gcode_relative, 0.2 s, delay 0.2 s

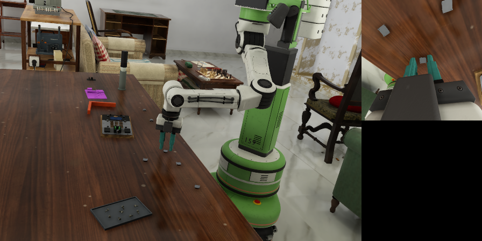R 819 -54 30, 0 0 -100, 46 -89 0, 27. Base. Camera 1862 640 629, -79 -49 -36, -56 82 13

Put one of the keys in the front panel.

G91 G1 X-0.2 Y-1.4 Z-4.6 A0.0 B0.0 C-0.4 S26.9
